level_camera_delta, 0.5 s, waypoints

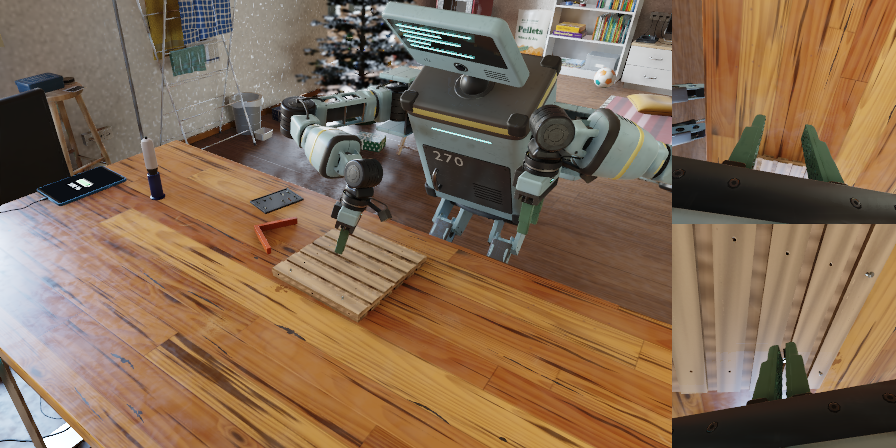R 16 735 1071, -26 96 -10, -23 -16 -96, 6. L 402 552 898, 0 100 1, -63 1 -78, 41. Base. Camera 818, 0 53 85, 100 -1 0

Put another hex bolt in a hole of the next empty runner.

R542500420522490521494 L500500500500500500500 B500500500
